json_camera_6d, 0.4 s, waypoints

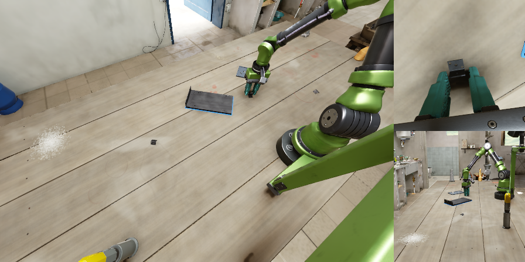R 275 -202 725, 0 55 83, -100 5 -3, 30. Camera 531, 0 -52 -85
{"arm": {"position": [0.275, -0.202, 0.725], "rotation": [0.060, 0.832, -0.551, -0.998, 0.050, -0.033], "gripper": 0.030}}

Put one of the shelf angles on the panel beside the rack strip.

{"arm": {"position": [0.276, -0.201, 0.727], "rotation": [0.069, 0.832, -0.551, -0.998, 0.057, -0.038], "gripper": 0.022}}
